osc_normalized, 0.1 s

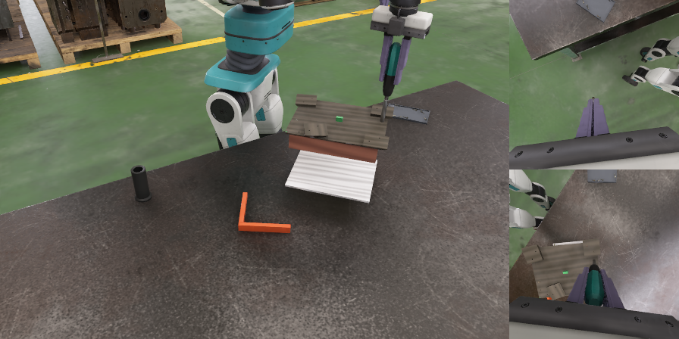R 555 -353 316, 0 0 -100, 99 -14 0, 27. L 399 391 261, 0 1 -100, -76 -65 0, 2. Base. Camera 673 -1458 802, -33 73 -59, 91 41 0

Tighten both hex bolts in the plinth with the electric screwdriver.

[0.000, 0.000, 0.000, 0.000, 0.000, 0.000, 0.75, 0.000, 0.000, 0.000, 0.000, 0.000, 0.000, 1.00, 0.000, 0.000, 0.000]
